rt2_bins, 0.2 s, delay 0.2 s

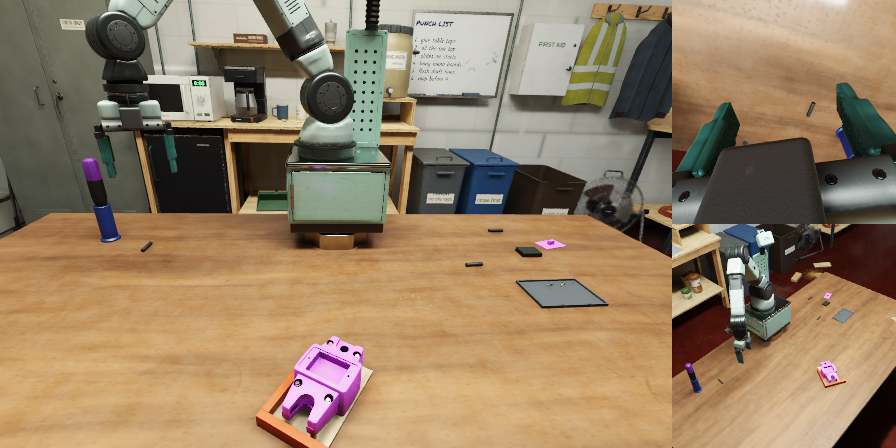R 221 -393 1014, 1 1 -100, 41 -91 0, 94. Camera 877 -56 1187, -91 6 -41, 5 100 3

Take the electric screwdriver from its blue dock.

0 107 102 132 128 130 88 0
